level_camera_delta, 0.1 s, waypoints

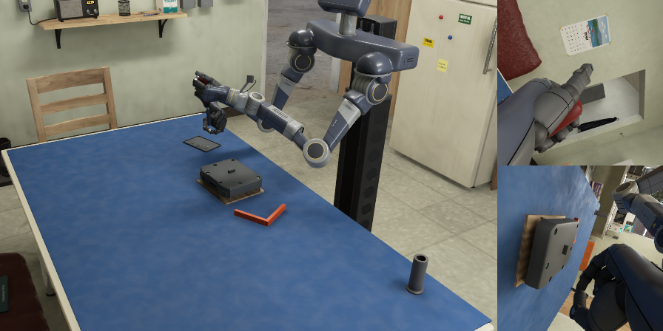R -136 816 1875, -39 48 -79, 91 7 -41, 0, tips 18 39 106, 19 52 108, 7 45 62, -10 43 56, -22 42 51. L -178 574 1849, -68 -43 60, 68 -6 73, 0, tips 69 -94 79, 21 -47 90, 5 -36 80, -11 -30 66, -28 -39 73. Base. Camera 1728, 1 45 89, 100 -2 0

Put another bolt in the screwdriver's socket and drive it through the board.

R500500499500501499500t503521486i505480483m500500500r500500500l501499501 L501511504501500500501t496499502i500502495m500498494r500498496l500500498 B500499500
